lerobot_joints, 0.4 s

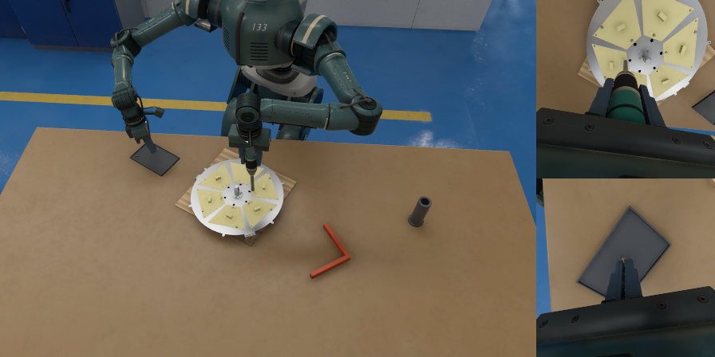R joints 57 42 -65 96 -102 83 -94, 468 -152 46, -2 28 -96, 62 76 21, 2. L joints 90 55 -83 113 -87 97 83, 416 231 191, 0 1 -100, 42 -91 0, 36. Torso joints 344. Base. Camera 1065 728 1173, -50 -34 -80, -56 83 0
{"right_j1.pos": 56.5, "right_j2.pos": 41.7, "right_j3.pos": -64.5, "right_j4.pos": 96.3, "right_j5.pos": -102.3, "right_j6.pos": 83.0, "right_j7.pos": -93.9, "right_grip.pos": 2, "left_j1.pos": 90.2, "left_j2.pos": 55.3, "left_j3.pos": -82.8, "left_j4.pos": 113.3, "left_j5.pos": -87.0, "left_j6.pos": 97.0, "left_j7.pos": 83.0, "left_grip.pos": 33, "t1.pos": 343.8, "forward.pos": 0.0, "left.pos": 0.0, "turn_left.pos": 0.0}

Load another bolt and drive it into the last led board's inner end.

{"right_j1.pos": 46.6, "right_j2.pos": 43.3, "right_j3.pos": -56.4, "right_j4.pos": 98.9, "right_j5.pos": -89.4, "right_j6.pos": 70.9, "right_j7.pos": -83.4, "right_grip.pos": 0, "left_j1.pos": 89.8, "left_j2.pos": 55.4, "left_j3.pos": -83.0, "left_j4.pos": 113.4, "left_j5.pos": -87.4, "left_j6.pos": 96.4, "left_j7.pos": 82.9, "left_grip.pos": 20, "t1.pos": 343.5, "forward.pos": 0.0, "left.pos": 0.1, "turn_left.pos": 0.0}
